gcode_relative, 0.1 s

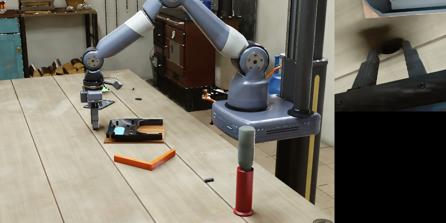R 598 -103 24, 2 0 -100, 14 99 0, 38. Base. Camera 966 1583 604, -34 -89 -30, -94 35 -1

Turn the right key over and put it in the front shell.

G91 G1 X0.6 Y-0.2 Z-1.7 A-0.1 B0.3 C0.2 S34.8
